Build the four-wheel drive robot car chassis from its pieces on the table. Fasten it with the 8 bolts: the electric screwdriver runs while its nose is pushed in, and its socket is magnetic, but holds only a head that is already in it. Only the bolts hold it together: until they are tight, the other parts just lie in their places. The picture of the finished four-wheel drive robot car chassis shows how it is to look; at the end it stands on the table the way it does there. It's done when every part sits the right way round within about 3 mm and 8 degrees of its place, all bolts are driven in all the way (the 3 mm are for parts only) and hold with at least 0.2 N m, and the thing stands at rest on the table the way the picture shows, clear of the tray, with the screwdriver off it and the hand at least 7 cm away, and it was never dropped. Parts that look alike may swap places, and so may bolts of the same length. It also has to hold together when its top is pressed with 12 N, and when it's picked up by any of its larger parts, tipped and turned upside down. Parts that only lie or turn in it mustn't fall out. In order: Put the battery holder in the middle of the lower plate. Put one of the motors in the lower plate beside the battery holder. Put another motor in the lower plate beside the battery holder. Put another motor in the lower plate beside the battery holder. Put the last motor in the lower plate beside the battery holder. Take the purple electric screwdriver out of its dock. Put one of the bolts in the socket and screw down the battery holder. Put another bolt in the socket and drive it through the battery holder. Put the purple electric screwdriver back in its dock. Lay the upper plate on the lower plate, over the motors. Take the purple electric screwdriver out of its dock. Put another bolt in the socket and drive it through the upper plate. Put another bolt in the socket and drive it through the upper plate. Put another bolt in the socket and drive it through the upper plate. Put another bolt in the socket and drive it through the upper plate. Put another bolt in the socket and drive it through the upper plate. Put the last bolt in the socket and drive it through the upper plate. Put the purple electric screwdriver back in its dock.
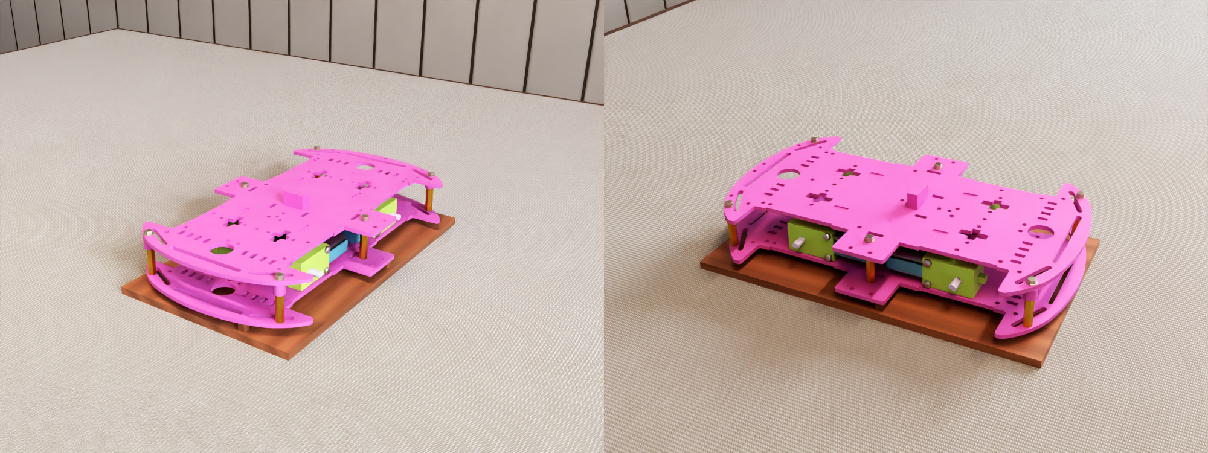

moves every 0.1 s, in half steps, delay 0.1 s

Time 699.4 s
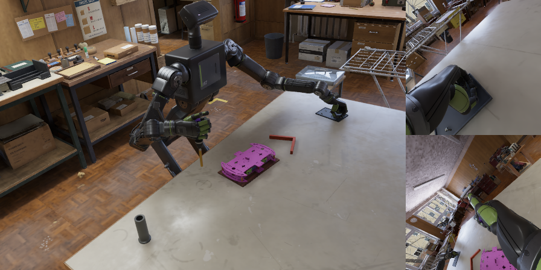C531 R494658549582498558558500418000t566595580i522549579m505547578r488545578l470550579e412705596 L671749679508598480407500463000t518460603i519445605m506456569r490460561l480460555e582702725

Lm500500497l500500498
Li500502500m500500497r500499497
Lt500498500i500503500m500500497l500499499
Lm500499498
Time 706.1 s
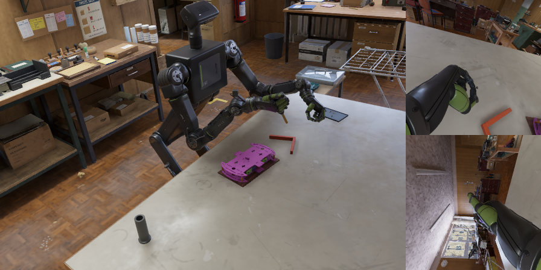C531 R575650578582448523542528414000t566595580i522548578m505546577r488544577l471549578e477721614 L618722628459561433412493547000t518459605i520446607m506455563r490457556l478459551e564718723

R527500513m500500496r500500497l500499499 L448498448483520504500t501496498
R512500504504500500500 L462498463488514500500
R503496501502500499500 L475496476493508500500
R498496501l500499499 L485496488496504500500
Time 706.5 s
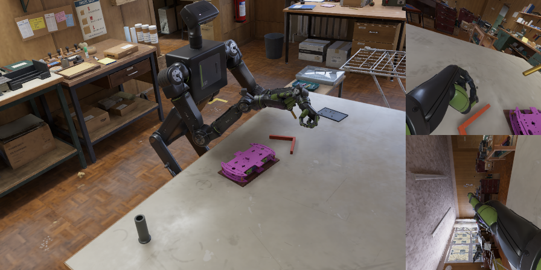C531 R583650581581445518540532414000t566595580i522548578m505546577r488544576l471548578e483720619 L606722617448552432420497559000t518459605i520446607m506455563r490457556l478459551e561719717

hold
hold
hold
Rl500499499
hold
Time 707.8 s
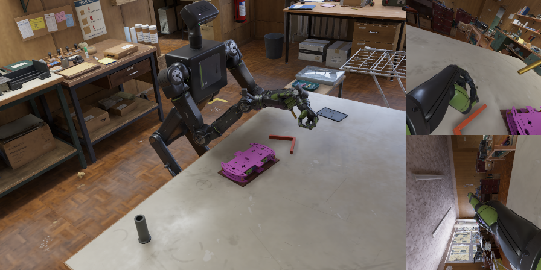C531 R583650581581444518540532414000t566595580i522547578m505546577r488544576l471547577e483720619 L604722615446550432421499561000t519459605i520446607m506455563r490457556l478459551e560720716

hold
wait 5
Lt500496498
hold
hold
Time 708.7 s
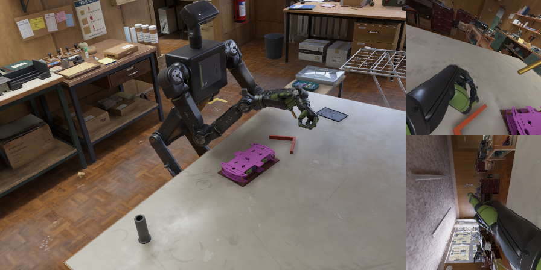C531 R583650581581444518540532414000t566595580i522547578m505546577r488544576l471547577e483720619 L604722615446550432421499561000t519459605i520446607m506455563r490457556l478459551e560720716

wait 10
R498498501
R502504503e497500495 L498498501501500502500
R511514510e494502494 L498498501504500502500
R521528518502498499500e493504500 L498496501506500501500
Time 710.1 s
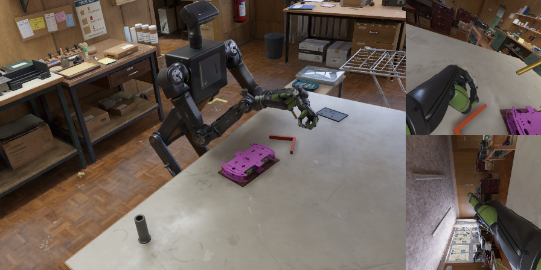C531 R583651582581444518540532414000t566595580i522547578m505546577r488544576l471547577e483720619 L604722615446550432421498561000t519459605i520446607m506455563r490457556l478459551e560719716

R529540524501498497500l500499499e493504504 L497494502508500502500
R533546529499498498500e498504511 L495496503
R530544533499496498500m500500496e501504516 L497496502504500502500
R523532528e502504515
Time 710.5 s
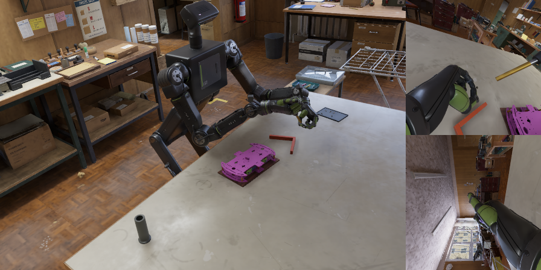C531 R590659586580443519542531415000t566595580i522547578m505546577r488544576l471547577e482721620 L604721616445552435421494561000t519459605i520446607m506455563r490457556l478459551e562719716

R516524521
R509518513e502502511
R505514508
R500506504
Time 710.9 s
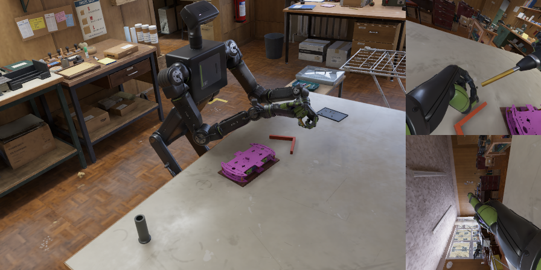C531 R594666592579443520543530415000t566595580i522547578m505545577r488544576l471547577e482722624 L604721616445552435421493561000t519459605i520446607m506455563r490457556l478459551e562719716

hold
hold
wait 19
L497496499
L494492499501502502500
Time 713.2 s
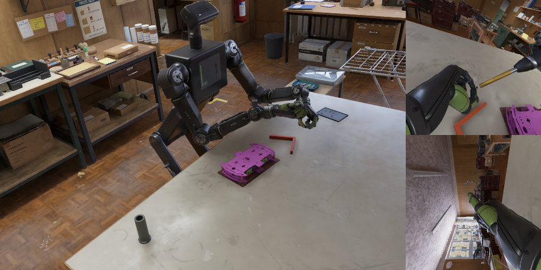C531 R595667592580443520543531415000t566595580i522547578m505545577r488544576l471547577e482722625 L604721616445552435421493561000t519459605i520446607m506455563r490457556l478459551e562719716

L492488498501504502500
L494490499
L496492498
L496494498498496497500
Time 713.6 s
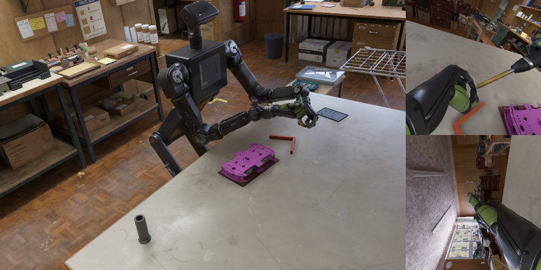C531 R595667592580443520543531415000t566595580i522547578m505545577r488544576l471547577e482722625 L603720616443552436422492562000t519459605i520446607m506455563r490457556l478459551e563718715

L494494499497492495500
L496496500496490493500
Rl500499499 L498496501
L498498501501502502500t500496498
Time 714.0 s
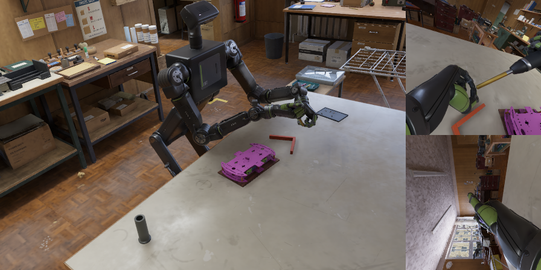C531 R595667592580443520543531415000t566595580i522547578m505545577r488544576l471547577e482722624 L603719615447552433420495560000t519459605i520446607m506455563r490457556l478459551e561720716

L498498501506510506500
L498500501508514509500
Rr500500497 L497500499506514510500
L497500499504512507500
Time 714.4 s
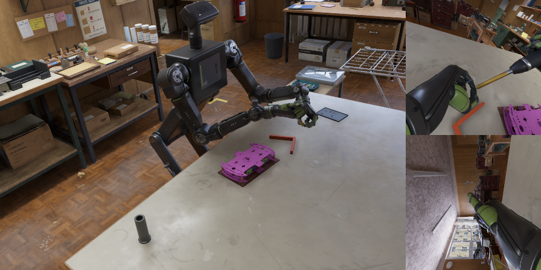C531 R595667592580443520543531415000t566595580i522547578m505545577r488544576l471546577e482722625 L603719615444553436422492562000t519459605i520446607m506455563r490457556l478459551e564718715

L499498498504506502500
L499498498501496497500
L499498498496490493500
L498496501494490494500
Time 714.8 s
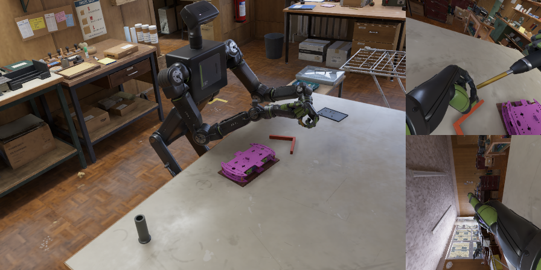C531 R595667592580443520543530415000t566595580i522547578m505545577r488543576l471546577e482722625 L603719615439552441426488566000t519459605i520446607m506455563r490457556l478459551e566716714

L497496502495494496500
L496496500498496497500
L496498500
L499502503
